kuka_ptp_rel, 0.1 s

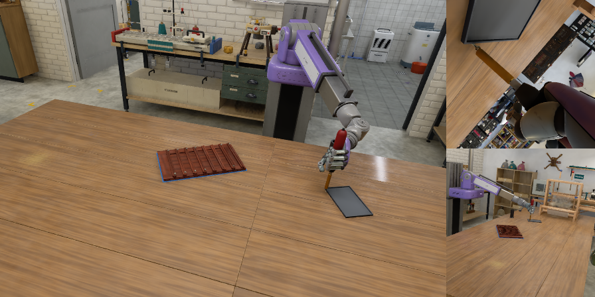R joints -27 70 132 -91 -52 12, 744 141 129, 45 -89 -10, 87 46 -18, 0, tips 35 64 103, 19 31 74, 5 29 74, -8 26 68, -20 28 65. Torso joints 655. Base. Camera 1623 38 663, -83 -20 -52, -27 96 5

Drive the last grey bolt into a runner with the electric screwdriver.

PTP_REL {A1 -0.01, A2 0.14, A3 -0.3, A4 0.11, A5 -0.01, A6 -0.17}
